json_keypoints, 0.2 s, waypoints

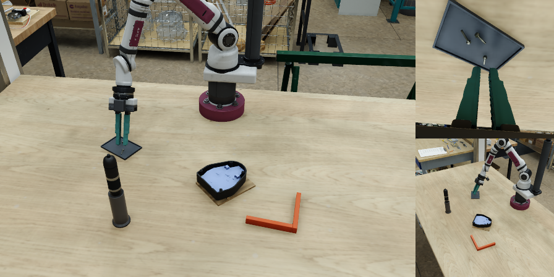R 295 -288 43, 45 -1 -89, 2 100 -1, 12. Camera 1242 121 795, -79 -11 -60, -14 99 0
{"arm": {"points": [240.5, -286.1, 150.2, 294.8, -303.5, 43.4, 295.3, -271.6, 43.2]}}

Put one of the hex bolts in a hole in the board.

{"arm": {"points": [232.5, -284.5, 137.7, 293.6, -303.3, 34.9, 295.0, -271.4, 34.9]}}
